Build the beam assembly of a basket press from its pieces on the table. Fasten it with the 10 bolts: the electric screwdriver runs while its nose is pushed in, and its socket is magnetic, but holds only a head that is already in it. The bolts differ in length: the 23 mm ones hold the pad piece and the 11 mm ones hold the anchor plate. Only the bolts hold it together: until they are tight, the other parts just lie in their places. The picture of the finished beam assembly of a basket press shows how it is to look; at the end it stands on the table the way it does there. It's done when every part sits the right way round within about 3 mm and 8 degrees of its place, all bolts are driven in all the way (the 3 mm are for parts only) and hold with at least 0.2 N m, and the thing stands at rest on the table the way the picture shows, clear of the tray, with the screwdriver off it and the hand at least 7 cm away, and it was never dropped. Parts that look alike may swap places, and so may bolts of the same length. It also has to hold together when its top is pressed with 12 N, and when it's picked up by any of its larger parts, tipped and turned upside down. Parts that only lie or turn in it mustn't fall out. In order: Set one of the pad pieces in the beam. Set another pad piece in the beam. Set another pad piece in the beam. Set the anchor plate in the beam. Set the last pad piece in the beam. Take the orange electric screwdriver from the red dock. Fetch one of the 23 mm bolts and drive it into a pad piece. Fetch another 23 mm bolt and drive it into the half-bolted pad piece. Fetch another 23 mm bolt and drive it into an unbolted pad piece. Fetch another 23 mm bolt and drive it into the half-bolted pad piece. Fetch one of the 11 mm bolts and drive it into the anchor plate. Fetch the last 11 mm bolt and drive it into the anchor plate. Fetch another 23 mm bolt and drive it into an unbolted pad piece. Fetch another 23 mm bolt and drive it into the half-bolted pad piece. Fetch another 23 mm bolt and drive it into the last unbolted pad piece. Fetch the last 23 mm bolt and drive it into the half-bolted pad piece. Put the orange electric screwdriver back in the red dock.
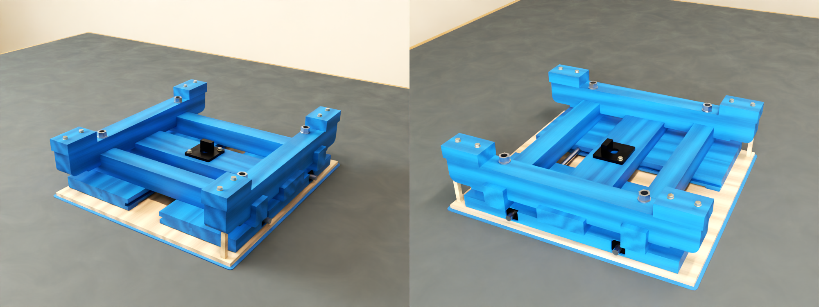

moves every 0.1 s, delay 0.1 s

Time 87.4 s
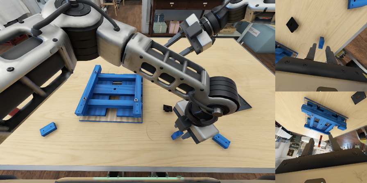C552 R527558340425567496539539417049e609510284 L539598282500600500539500408032e473521302 E500552

L500518500
L500518500500501500500
L500516500
L499512499
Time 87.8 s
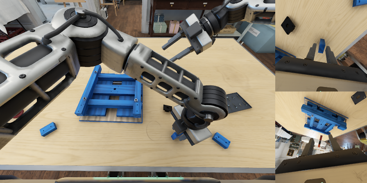C552 R527558340425567496539539417049e609510284 L539605282500600500538500407032e474525302 E500552

L500506499
L500503500
hold
hold
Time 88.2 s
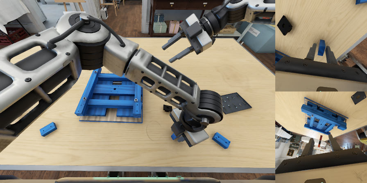C552 R527558340425567496539539417049e609510284 L539608282500600500538500407032e475527302 E500552

L500499500500500500468
hold
hold
hold
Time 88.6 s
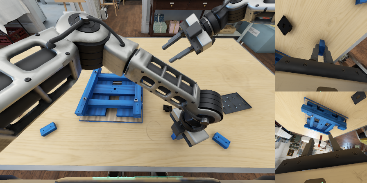C552 R527558340425567496539539417049e609510284 L539607282500600500538500407016e475527302 E500552

hold
L501496500
L501491500
L500488499
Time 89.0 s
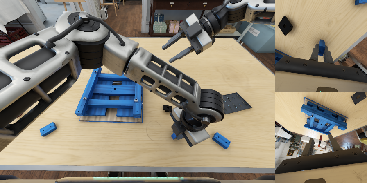C552 R527558340425567496539539417049e609510284 L539606282500600500538500407016e475526302 E500552

L500488499
L500492500
L500497500
hold
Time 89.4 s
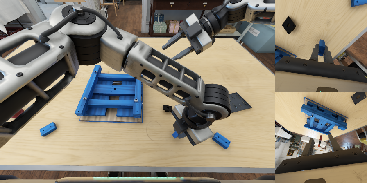C552 R527558340425567496539539417049e609510284 L539602281500600500538500407016e474524302 E500552

hold
L500500500
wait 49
L500499500
L499496501500499499500
L497492502501497498500
L495487505502494497500
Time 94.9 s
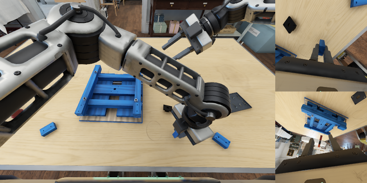C552 R527558340425567496539539417049e609510284 L538601282501600500539500408016e473523303 E500552

L491483509503490496500
L487479514505485493500
L485475519506481490500
L482473524506478488500
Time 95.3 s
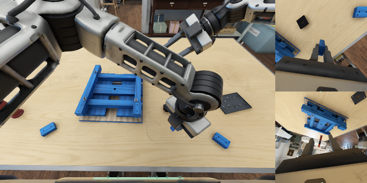C552 R527558340425567496539539417049e609510284 L534592287509599508556501417016e466517305 E500552

L480473528506476486500
L481473531506475485500
L483474533505475484500
L486475534504476483500
